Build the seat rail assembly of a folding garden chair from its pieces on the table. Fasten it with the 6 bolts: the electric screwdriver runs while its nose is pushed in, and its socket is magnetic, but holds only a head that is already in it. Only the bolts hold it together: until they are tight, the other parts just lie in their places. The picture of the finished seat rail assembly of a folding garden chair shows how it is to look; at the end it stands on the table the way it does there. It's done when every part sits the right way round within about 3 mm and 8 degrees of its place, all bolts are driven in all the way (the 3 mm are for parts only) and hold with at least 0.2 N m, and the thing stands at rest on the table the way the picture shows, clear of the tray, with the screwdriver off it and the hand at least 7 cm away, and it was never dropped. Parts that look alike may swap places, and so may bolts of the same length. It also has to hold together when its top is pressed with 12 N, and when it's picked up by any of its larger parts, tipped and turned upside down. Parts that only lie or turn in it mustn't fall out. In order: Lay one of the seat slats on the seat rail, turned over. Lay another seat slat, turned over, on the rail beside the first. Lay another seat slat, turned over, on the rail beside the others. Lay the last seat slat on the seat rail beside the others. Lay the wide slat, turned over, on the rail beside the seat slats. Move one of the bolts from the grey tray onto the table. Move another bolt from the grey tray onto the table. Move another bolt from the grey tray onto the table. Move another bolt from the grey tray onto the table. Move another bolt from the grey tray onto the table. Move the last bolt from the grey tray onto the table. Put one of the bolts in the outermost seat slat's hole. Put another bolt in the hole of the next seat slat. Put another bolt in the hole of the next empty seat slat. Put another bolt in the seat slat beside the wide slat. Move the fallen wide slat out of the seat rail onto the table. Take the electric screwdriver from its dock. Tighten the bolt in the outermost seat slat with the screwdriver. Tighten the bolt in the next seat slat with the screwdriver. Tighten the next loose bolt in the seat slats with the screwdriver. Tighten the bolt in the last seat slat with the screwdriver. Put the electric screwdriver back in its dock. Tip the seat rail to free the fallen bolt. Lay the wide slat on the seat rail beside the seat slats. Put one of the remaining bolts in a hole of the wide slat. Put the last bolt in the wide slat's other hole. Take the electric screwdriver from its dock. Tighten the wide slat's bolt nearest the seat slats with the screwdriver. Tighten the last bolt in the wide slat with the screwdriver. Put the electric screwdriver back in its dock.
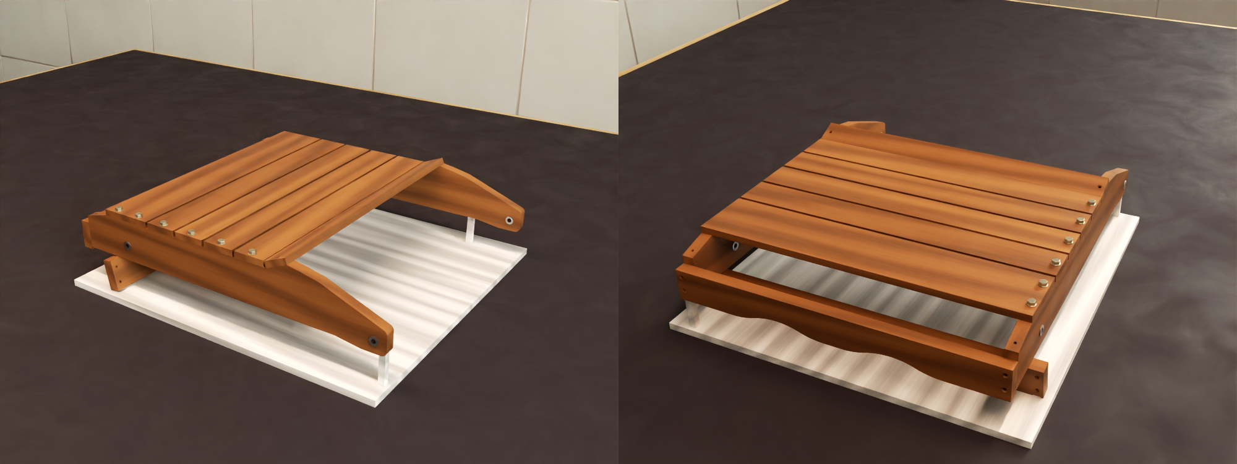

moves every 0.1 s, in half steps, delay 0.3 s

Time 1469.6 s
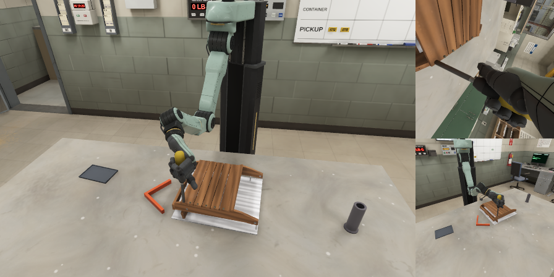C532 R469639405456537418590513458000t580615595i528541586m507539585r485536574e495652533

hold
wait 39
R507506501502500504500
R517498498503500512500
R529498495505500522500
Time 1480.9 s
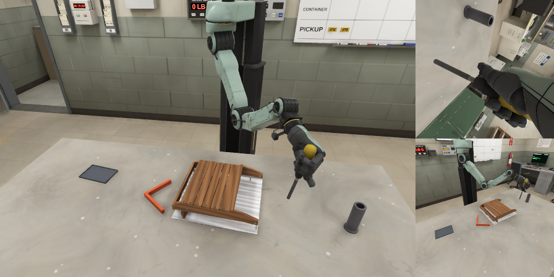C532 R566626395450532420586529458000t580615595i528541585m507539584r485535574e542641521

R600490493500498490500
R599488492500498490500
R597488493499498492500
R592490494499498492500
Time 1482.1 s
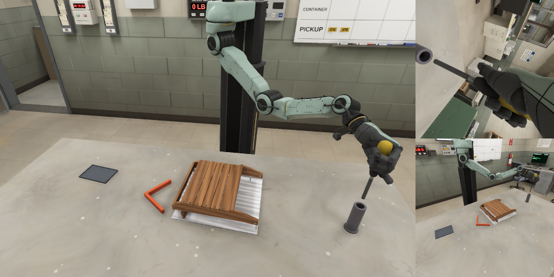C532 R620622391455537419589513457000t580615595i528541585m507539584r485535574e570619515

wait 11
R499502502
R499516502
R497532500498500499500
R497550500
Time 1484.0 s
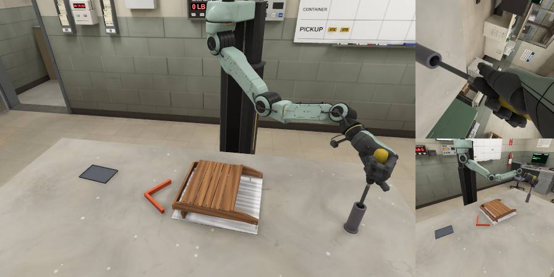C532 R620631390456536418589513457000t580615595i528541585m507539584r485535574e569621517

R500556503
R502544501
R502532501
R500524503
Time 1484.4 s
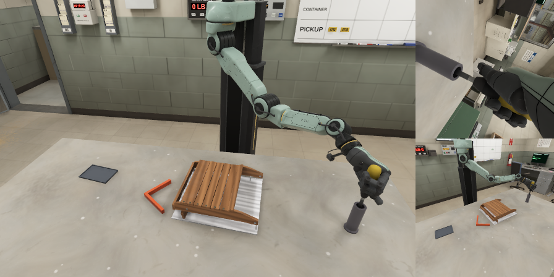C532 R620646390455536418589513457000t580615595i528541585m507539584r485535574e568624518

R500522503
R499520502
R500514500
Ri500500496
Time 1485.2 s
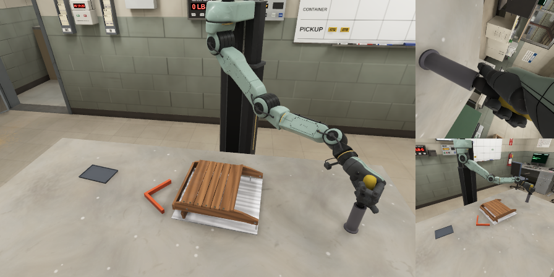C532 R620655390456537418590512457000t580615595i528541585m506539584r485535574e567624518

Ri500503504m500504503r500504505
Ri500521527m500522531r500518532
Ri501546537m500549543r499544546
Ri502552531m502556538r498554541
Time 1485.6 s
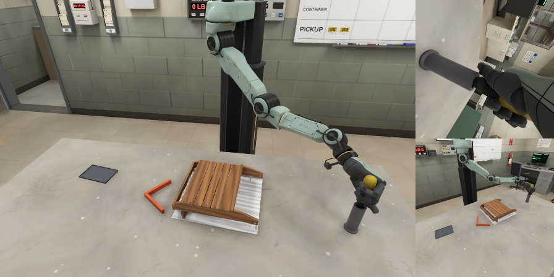C532 R620655390456538418590512458000t580615595i528541585m506538584r485535574e567624518

Ri501533511m502540518r498535519
Ri501514503m499517506r499514506
Rt501499500i501505501m499506501r500507501
hold
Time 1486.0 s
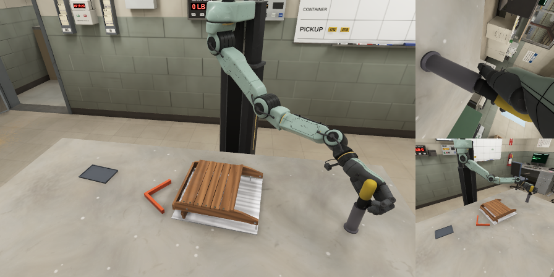C532 R621656390456537418590512457000t579615595i529589625m507591631r483584624e568624518

Ri500501500
hold
R497502500499500502500t502498501
hold
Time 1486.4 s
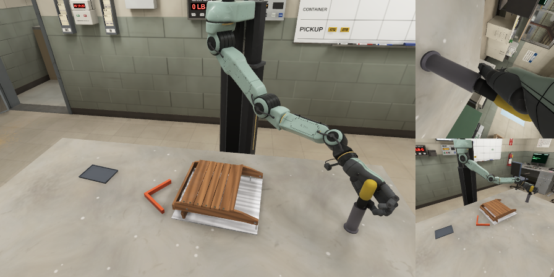C532 R620656391456537418589512457000t578615595i530597626m506601633r483593627e568624518

hold
Rt503497501
R499502502
R504502514t504497501
R512500530t503498501
R525498556
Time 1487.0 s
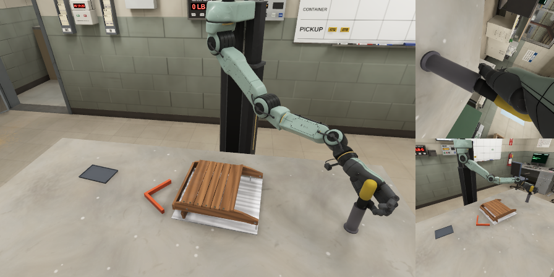C532 R620656391455537418589512457000t577615595i530597626m506602633r483595626e568624518

R536494577t499501500
R536492590496500499500t498502500
R532488592494500498500
R525488584494502498500
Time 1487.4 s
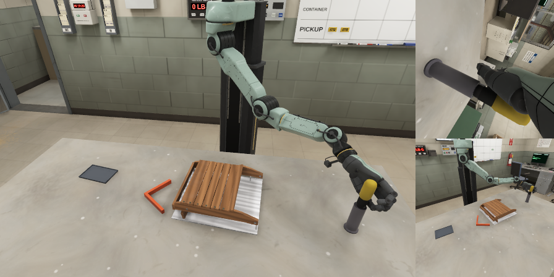C532 R622656395455537418589512457000t581613596i530597626m506602633r483595626e568630523

R519486569493502499500
R513488548496502499500
R509492530496502499500
R504496514
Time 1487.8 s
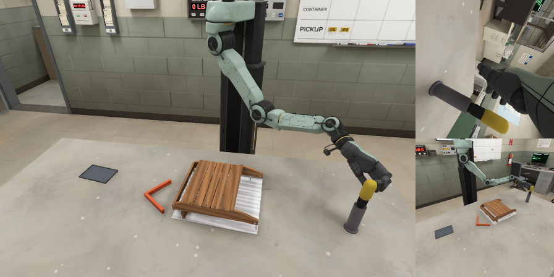C532 R630655415457535417590510458000t579614596i530597626m506602633r483595626e568641536

hold
hold
hold
hold
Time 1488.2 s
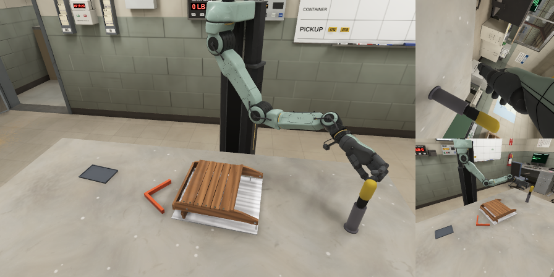C532 R632652425457532416590507456000t579615596i530597626m506602633r483595626e567644542

hold
hold
hold
hold
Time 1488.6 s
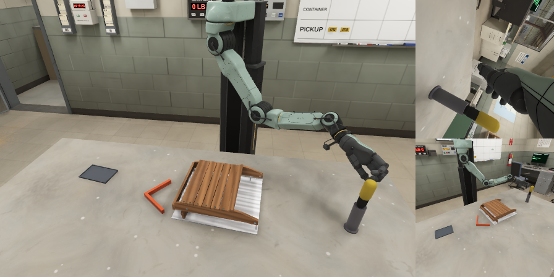C532 R632652425456532416590508456000t579615596i530597626m506602633r483595626e567644541

hold
hold
hold
hold
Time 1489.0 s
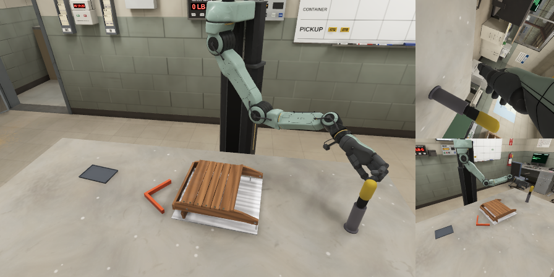C532 R632652425456532416590508456000t579615596i530597626m506602633r483595626e567644541

done
